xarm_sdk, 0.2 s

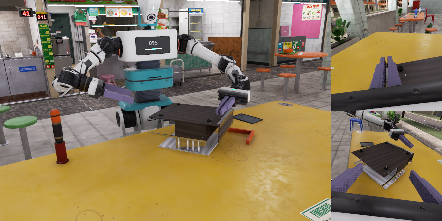R 487 -247 238, 20 91 -35, 98 -21 0, 128. L 709 57 184, 50 -83 -25, -84 -53 6, 6. Base. Camera 1559 -531 500, -88 37 -29, 40 92 -4
right.set_servo_cartesian([486.5, -247.5, 238.5, 179.3, -69.3, 78.4])
right.set_gripper_position(849)
left.set_servo_cartesian([709.2, 57.4, 183.5, 166.0, -75.4, -44.2])
left.set_gripper_position(41)
base.move(0.0, 0.0, 0.0)

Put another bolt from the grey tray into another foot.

right.set_servo_cartesian([486.5, -247.5, 238.5, 178.9, -69.3, 78.8])
left.set_servo_cartesian([698.2, 47.0, 180.8, 166.3, -75.6, -45.8])
left.set_gripper_position(0)
base.move(0.2, 0.0, 0.0)
